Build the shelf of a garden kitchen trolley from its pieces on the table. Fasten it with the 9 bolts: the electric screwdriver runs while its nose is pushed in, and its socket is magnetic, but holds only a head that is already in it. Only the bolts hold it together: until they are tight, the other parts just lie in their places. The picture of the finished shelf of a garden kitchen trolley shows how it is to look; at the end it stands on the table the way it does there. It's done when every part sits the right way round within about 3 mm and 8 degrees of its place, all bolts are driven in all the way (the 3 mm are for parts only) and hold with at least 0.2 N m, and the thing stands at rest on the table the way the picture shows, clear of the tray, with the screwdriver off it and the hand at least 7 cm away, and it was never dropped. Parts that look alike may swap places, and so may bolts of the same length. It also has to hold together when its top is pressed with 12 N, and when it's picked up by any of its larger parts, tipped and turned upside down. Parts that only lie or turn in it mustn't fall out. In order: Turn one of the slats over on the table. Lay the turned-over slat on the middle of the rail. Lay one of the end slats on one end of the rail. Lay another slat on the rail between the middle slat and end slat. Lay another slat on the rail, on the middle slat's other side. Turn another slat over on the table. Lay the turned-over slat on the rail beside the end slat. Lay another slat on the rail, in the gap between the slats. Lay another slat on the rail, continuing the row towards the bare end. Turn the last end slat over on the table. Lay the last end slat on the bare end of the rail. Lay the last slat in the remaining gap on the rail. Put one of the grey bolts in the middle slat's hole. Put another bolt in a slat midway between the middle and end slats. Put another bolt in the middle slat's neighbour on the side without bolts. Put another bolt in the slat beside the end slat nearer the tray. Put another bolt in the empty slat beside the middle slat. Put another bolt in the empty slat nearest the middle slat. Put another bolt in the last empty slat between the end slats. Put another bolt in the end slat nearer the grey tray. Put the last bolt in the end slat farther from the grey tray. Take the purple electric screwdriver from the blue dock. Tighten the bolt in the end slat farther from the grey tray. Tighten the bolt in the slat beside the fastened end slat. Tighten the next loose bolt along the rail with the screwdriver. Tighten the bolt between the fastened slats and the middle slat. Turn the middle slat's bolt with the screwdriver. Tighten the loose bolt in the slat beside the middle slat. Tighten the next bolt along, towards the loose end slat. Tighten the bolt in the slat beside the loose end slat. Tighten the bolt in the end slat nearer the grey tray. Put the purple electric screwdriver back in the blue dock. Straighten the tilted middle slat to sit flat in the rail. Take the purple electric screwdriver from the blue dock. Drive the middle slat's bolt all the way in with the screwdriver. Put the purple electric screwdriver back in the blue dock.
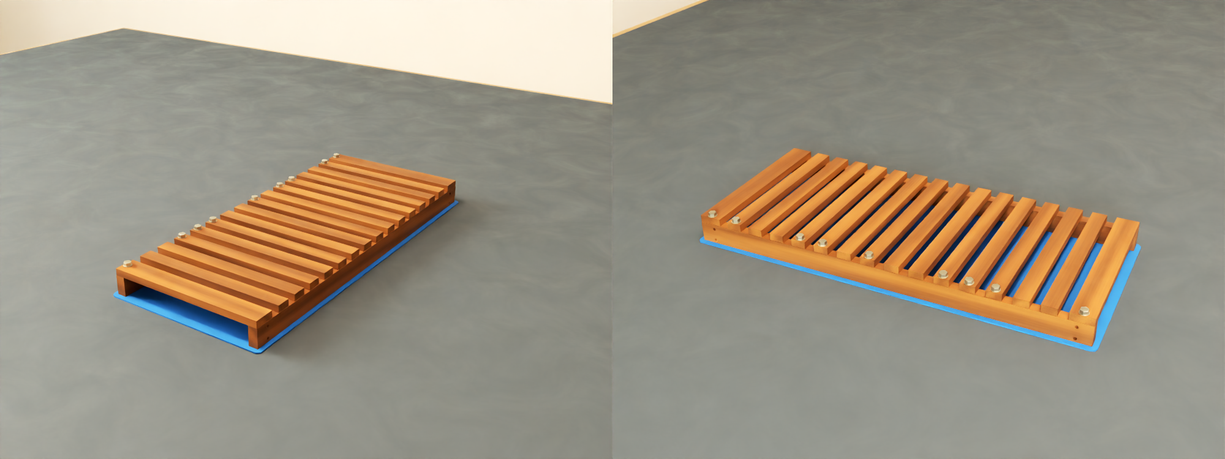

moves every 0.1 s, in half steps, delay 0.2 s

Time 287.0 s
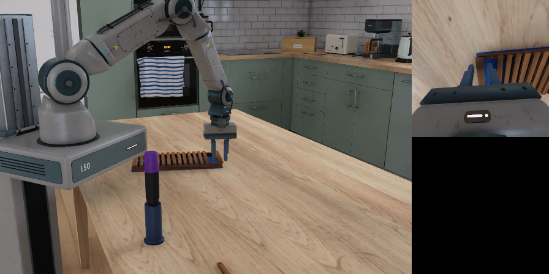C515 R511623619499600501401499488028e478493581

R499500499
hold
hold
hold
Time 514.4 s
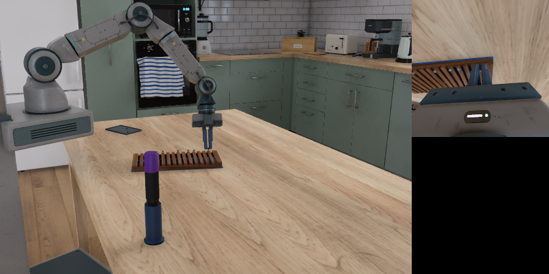C515 R503620645506593463599498512006e438503672

R501502501466500495500
R500504503479500496500
hold
hold
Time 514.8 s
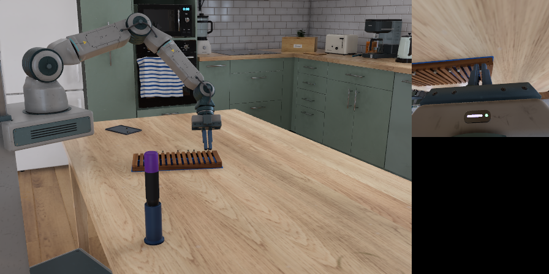C515 R503621645508582444599498512006e434513685

hold
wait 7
R500502500
R500504500
R499506499
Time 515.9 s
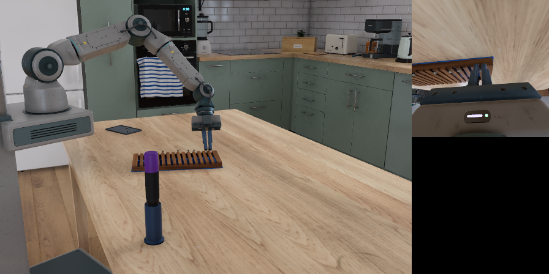C515 R503621645509582443599498513006e434513686

R499506499
R501504499
hold
R500504500
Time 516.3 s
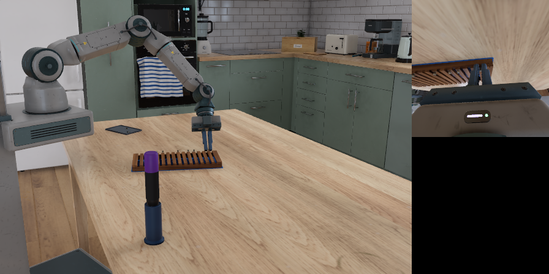C515 R503621645509582443599498513006e434514686

R499504501
R500502503
R502502504
R500502503
hold
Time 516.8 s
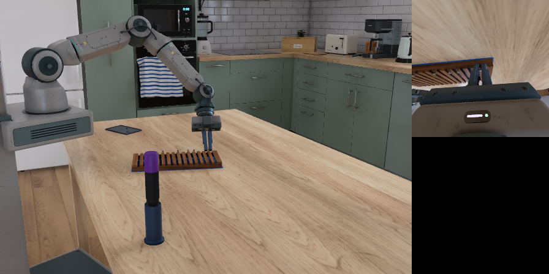C515 R503621645509582443599498512006e434514686

R497502500
hold
hold
hold
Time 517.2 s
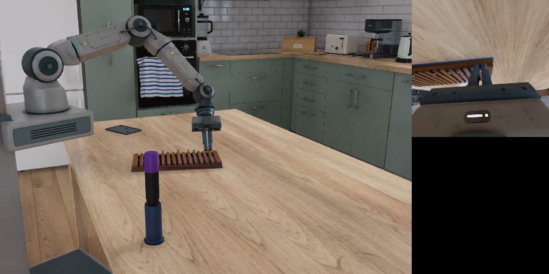C515 R503621645509582443599498513006e433514686

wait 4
R500502500
R501500501
hold
R501500501501500501515
R501500501500500500504
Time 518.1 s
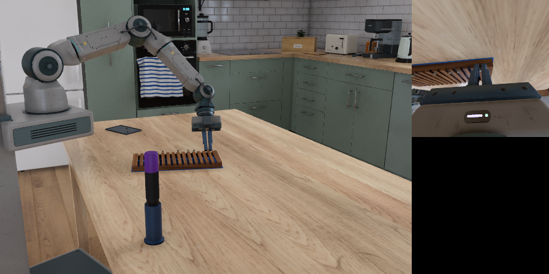C515 R503621645508582443599498512006e434514686

hold
R499498499
hold
hold
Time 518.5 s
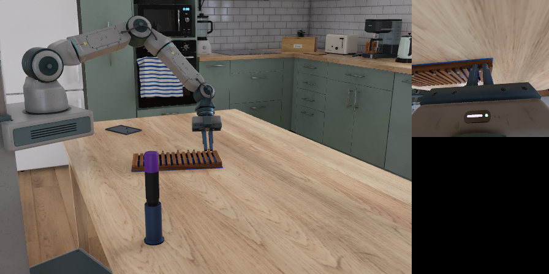C515 R503621646508582443599498512010e434514686

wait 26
R500496500
R500490500
R497482503503500500500
R493474507504502501500
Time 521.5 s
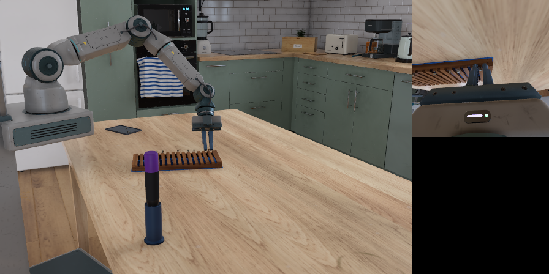C515 R503621645508582443599498512010e433513686

R484468520507506501500
R468466536513510501500
R455466556518516501500
R444472571524520501500
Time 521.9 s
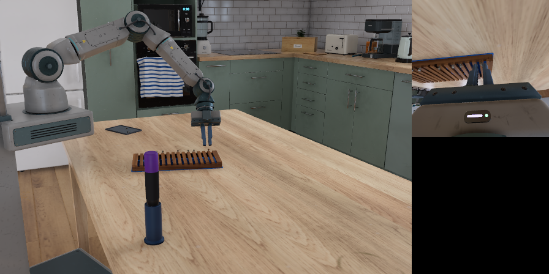C515 R501615648506584447600498510010e431505685

R440478581527522501500e474438487
R440480581530524501500
R440480575531526499500
R440484575531524496500
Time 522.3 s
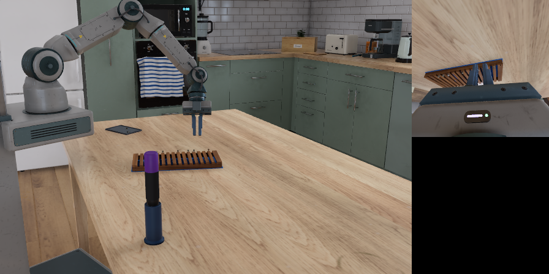C515 R489609664500592462600498495010e425493683

R441486574530524495500
R442488572530524495500
R444490568528524494500
R442492567530524492500
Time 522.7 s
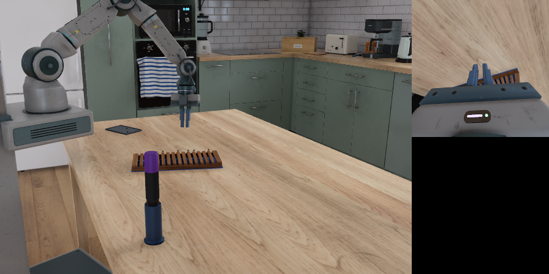C515 R477606679498599483597498476010e418482680

R441494565528524491500
R442494561529524489500
R441496560528524488500
R438498557527524487500
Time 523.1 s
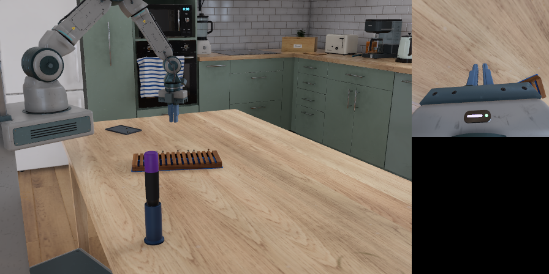C515 R464604693504600504591498459010e412473676

R436504555527524487500
R433508550525524485500
R433508544524524484500e552508431
R432510543524524481500
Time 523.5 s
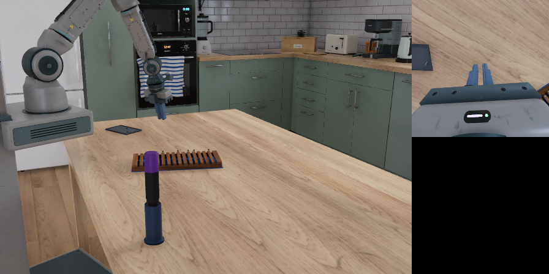C515 R451605705516596521582499443010e413469667

R432510543525524480500e560542472
R427512541525524480500
R423516537522522480500
R424520533521524478500
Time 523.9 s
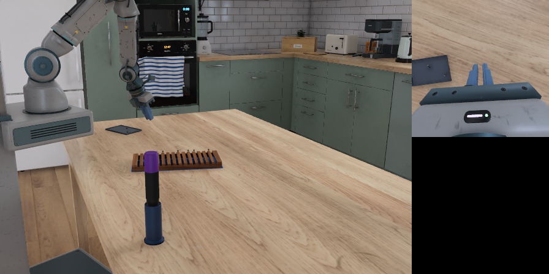C515 R436607714534588532570499429010e425477661

R426522532521524475500
R429520529519524474500
R430520524516524474500
R434522523515522476500e467608610
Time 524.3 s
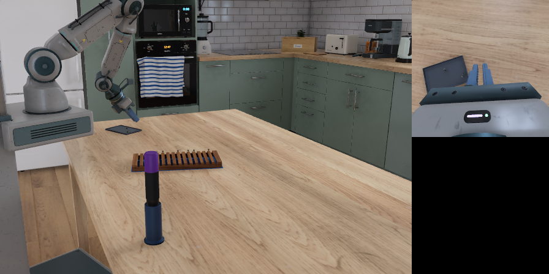C515 R420611721553576537557500418010e427494681

R441524518512520478500e473612590
R455526512509516481500
R469522509505512486500
R485518505503506491500
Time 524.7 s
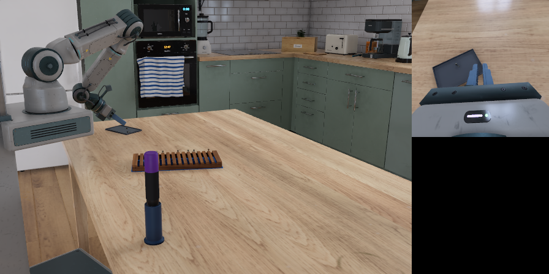C515 R406616725570563534543500410010e421515701

R493512502
hold
hold
hold
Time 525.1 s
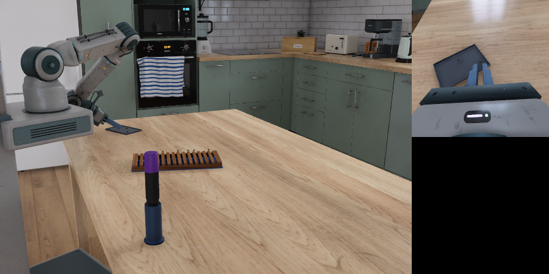C515 R403620726575558532540500408010e417520705

hold
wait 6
R506500503
R514502505
R526508511500502500500
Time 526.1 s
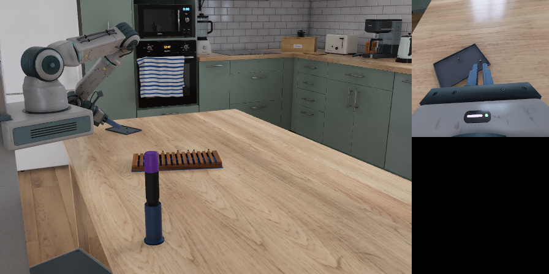C515 R403620727575558532540500408010e418520705

R536512517
R536516517500502500500
R530516512
R516516507
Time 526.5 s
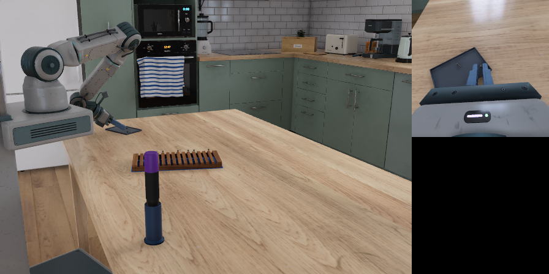C515 R410622730575558531539500408010e420520703

R507514501
R501510501
R501506501
R500504500
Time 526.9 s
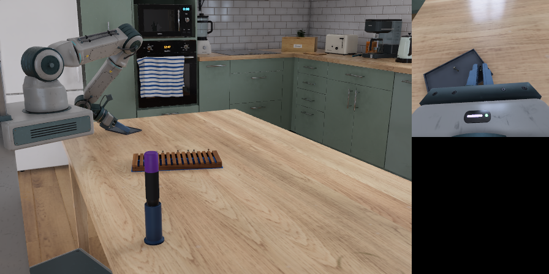C515 R412625730575558531538500408010e421522703

hold
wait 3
R500504500501500501490
hold
R500504500499500501500
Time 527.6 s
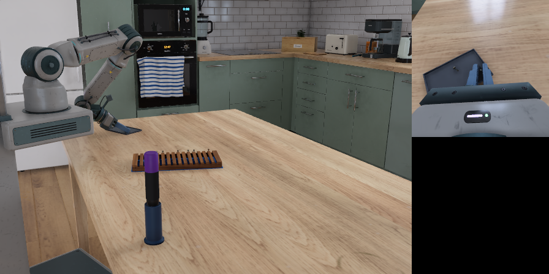C515 R412625731575558531538500408009e421522703

hold
hold
hold
hold
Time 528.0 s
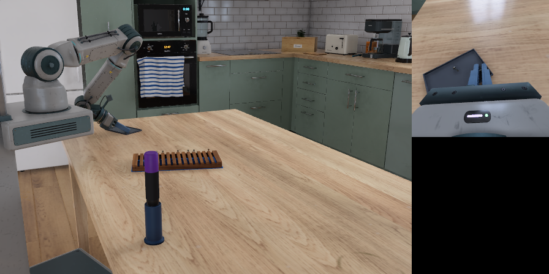C515 R412625730576558531538500408006e421522703

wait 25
R500502500
R500494500
R501484499500500503500
R506470494499498504500
R514464483496494507500
R525464471493488513500
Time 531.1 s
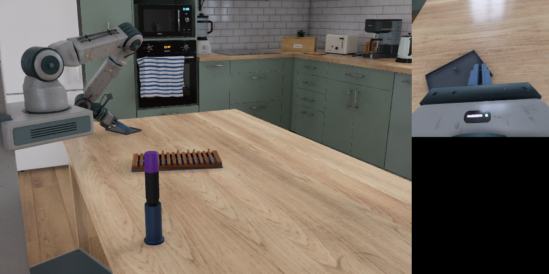C515 R412622730574559532539500408006e422518701

R534468461491484521500
R544470454487482526500
R547474451484480526500
R551476452482476527500
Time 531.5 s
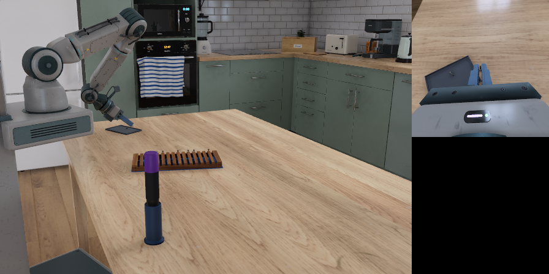C515 R419615722562571534549500413006e430501684

R557478455482476527500
R563480457481476526500
R564482462479476525500
R564484459478476523500
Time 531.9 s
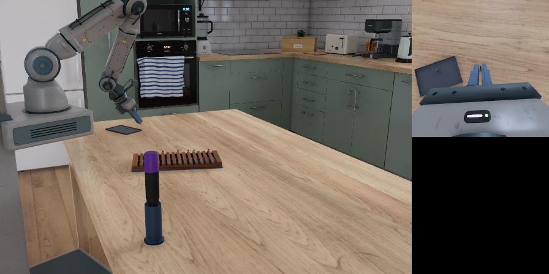C515 R431610713541585533563499422006e431483660

R558484456479476522500
R550482453481476520500
R544482448481476517500
R538484437481474515500
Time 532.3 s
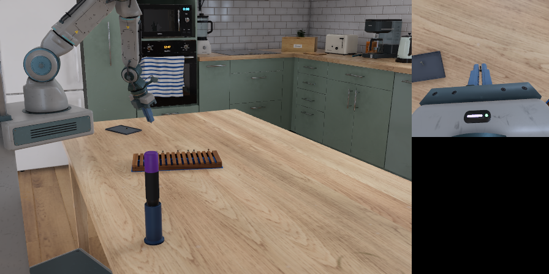C515 R444607703522594525576500435006e420470657

R533488424478472515500
R527494413476472513500
R520498406478470512500
R512504401478468509500
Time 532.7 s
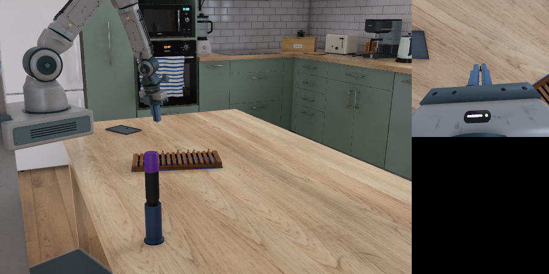C515 R452604688508599514588500452006e410467667

R505508399479468508500
R490512400483468506500
R478514396485468505500
R468516395486468503500
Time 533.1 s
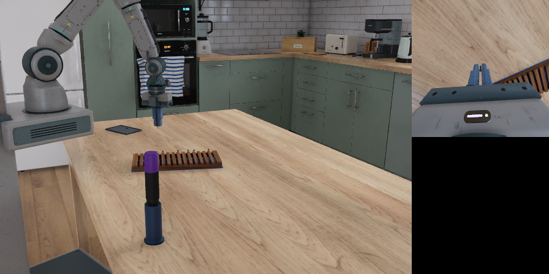C515 R452605667500600501596500474006e413468666

R461520399489468500500
R454524406492468500500
R451528415492468500500
R456528433493474502500
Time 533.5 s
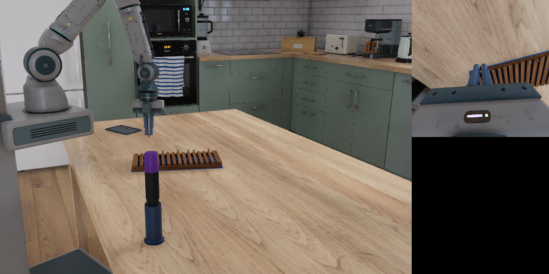C515 R444609646500600492600500497006e417467657

R465526453494482500500
R479518472497490500500
R490512488
R497506497500498500500
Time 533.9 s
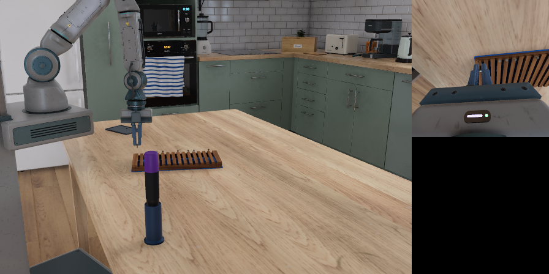C515 R437614635501599489599500512006e422470651

hold
hold
hold
hold
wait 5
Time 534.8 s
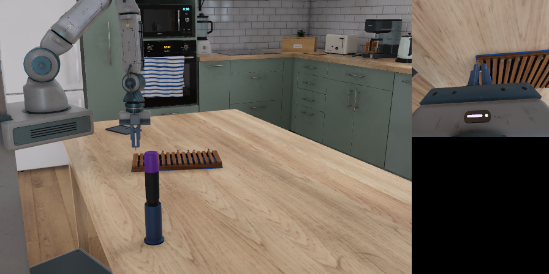C515 R437615635501599489599500513006e423470650

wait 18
R500502500
R497508503
R497514506
R496518507
R499514507
R499510504
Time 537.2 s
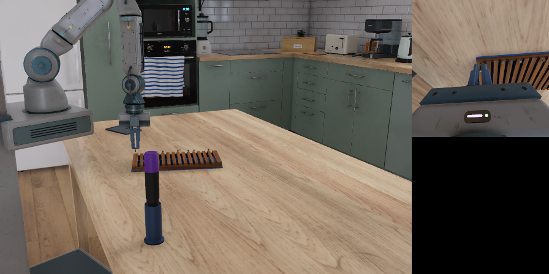C515 R436618636501599489599500513006e425473650

R499506501
R500504500
R500504500
hold
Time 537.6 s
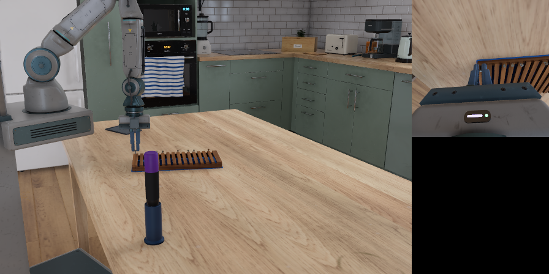C515 R436619637501599489599500513006e426474651

R500504500497500500500
R500504497490500499500
R499504499480500498500
R499504501470500497500
R499502501466500495500
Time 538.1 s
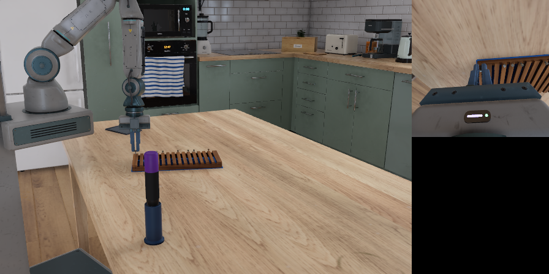C515 R436620636502599484599500513006e425476660

R501502501464500494500
R501502501472500495500
R501502501483500498500
hold
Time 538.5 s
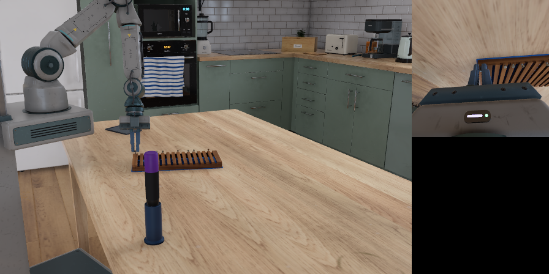C515 R436620637504592461599501513006e413487691

hold
hold
hold
hold
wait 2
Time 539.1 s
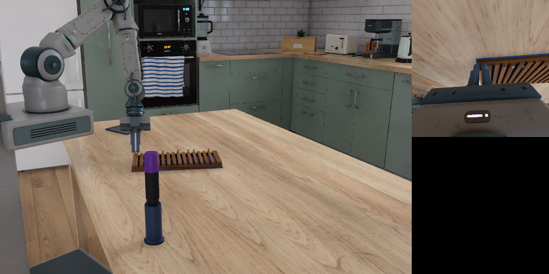C515 R436620637505590457599501512006e411489694

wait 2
R499502501
R499504501
R499506501
R500506500
R501504499
R503504500
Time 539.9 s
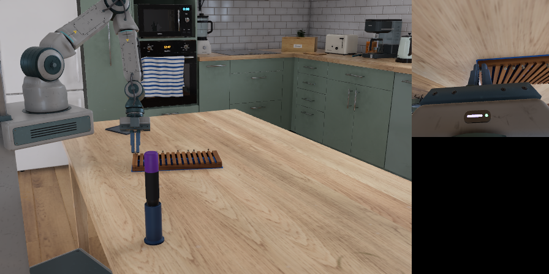C515 R436621637505590457599501512006e412489695

hold
R499504501
R500504503
R503504503
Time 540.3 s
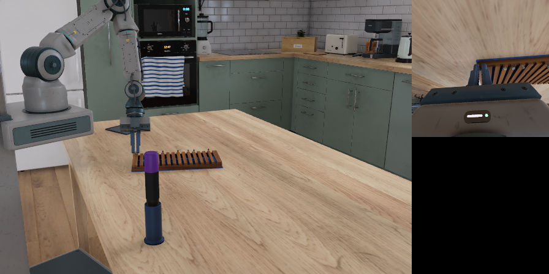C515 R436621637505590456599501512006e411490695

hold
R500504500
R497504500
hold
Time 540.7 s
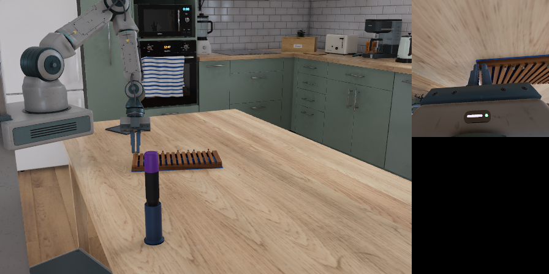C515 R436621637505590456599501512006e411490695

R497504500
hold
hold
hold
hold
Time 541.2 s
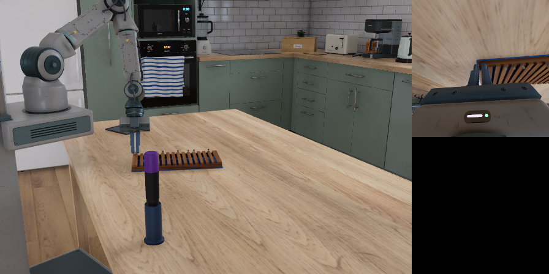C515 R435621637505590456599500512006e411490695

hold
hold
R497504500
hold
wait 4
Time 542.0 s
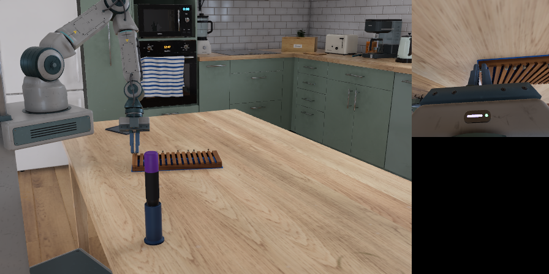C515 R435621637505590457599501512006e411490695

hold
R503502500
R506502500
R508502500
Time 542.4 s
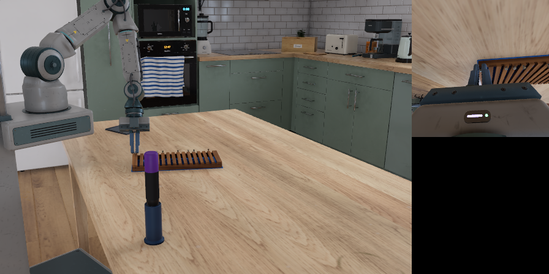C515 R435621637505590456599501512006e411490695

R506504497
R500502497
R497502500
R500502500
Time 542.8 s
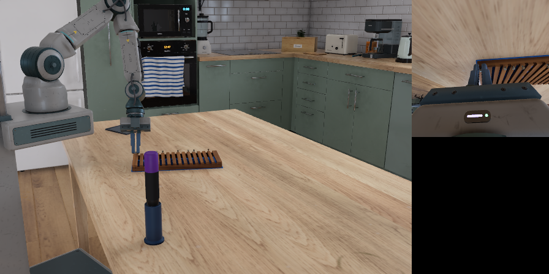C515 R436621637505590457599501512006e412489694

R501502501
R500502503
R497502503
hold
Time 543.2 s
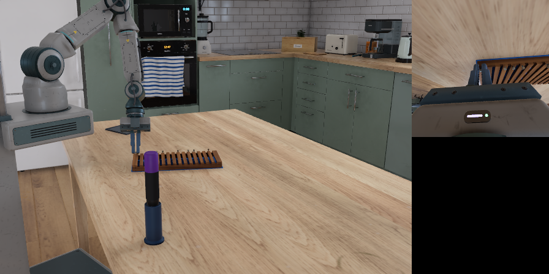C515 R436621637505590457599501512006e412490695

R500502503
R501502501
R504502501
hold
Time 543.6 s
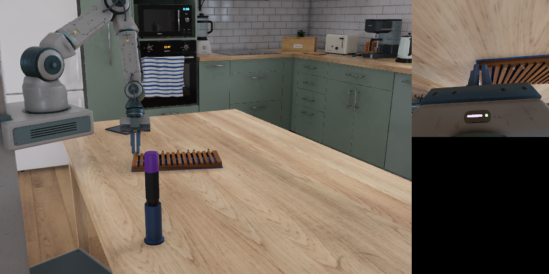C515 R436621637505590456599501512006e412490695

hold
hold
hold
hold
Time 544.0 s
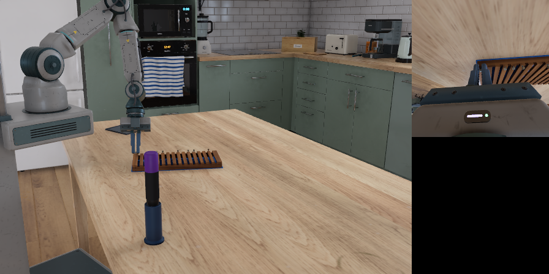C515 R436621637504590457599501512006e412490695

hold
R501500501
R499500501
hold
R499500501500500500515
R499500501500500500504
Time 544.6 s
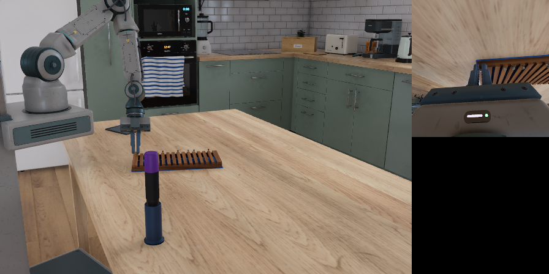C515 R436621637505590457599500512006e412490695

hold
hold
R503500500
hold
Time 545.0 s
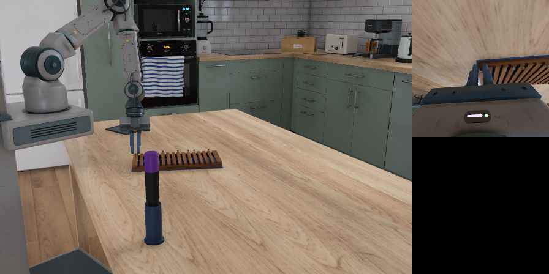C515 R436621637505590457599500512010e412490695

hold
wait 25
R500498500
R500492500
R499484501503500500500
